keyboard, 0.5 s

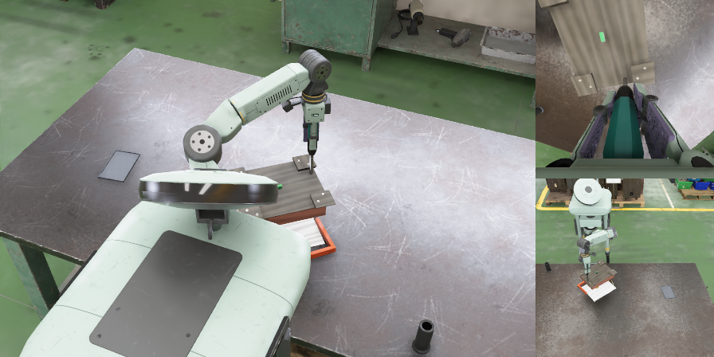R 112 1131 1350, 1 100 -2, -8 2 100, 27. Base. Camera 1448, -1 69 73, 100 1 0

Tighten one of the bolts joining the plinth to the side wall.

> x27
